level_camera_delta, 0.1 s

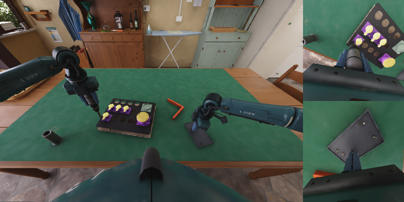R 243 505 302, -6 100 0, -19 -1 -98, 2. L -286 341 346, 0 100 0, 96 0 26, 35. Base. Head 0 44. Camera 535, 0 70 72, 100 0 0

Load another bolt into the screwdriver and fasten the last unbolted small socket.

R496494498501478505498 L506474498501501500490 B500500500
